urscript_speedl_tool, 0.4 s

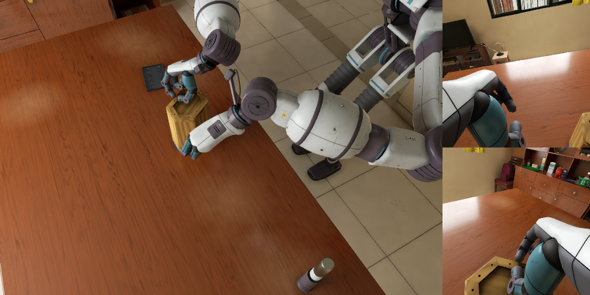R -144 813 735, -20 93 -29, -81 1 59, 2, tips 25 42 133, 27 72 135, 9 56 78. L -57 763 512, -22 94 28, 76 -1 65, 9, tips 24 -37 133, 26 -80 135, 9 -54 92. Base. Camera 1008, 0 83 55, 100 -1 0

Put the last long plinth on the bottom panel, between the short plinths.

speedl(in_tool([0.002, 0.000, -0.001, 0.00, 0.00, 0.00]), a=5) # right
rq_move(248) # right
set_thumb([-0.002, -0.015, 0.005]) # right
set_index([-0.001, 0.012, 0.006]) # right
set_middle([0.000, 0.000, 0.000]) # right
speedl(in_tool([0.000, 0.000, 0.000, 0.00, 0.00, 0.00]), a=5) # left
rq_move(235) # left
set_thumb([0.000, 0.000, 0.000]) # left
set_index([0.000, 0.000, 0.000]) # left
set_middle([0.000, 0.000, 0.000]) # left
set_base([0.000, 0.000, 0.000])
